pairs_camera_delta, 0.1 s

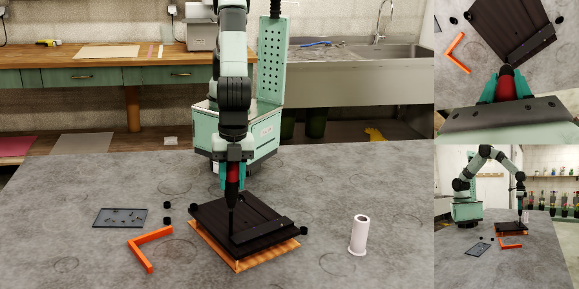R 35 93 1013, -1 92 39, 100 -2 6, 34. Camera 712, 0 -92 -40

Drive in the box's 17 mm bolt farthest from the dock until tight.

position x=+0 y=+2 z=+2 rotation rx=+0.5 ry=+0.0 rz=+0.1 grip=-10
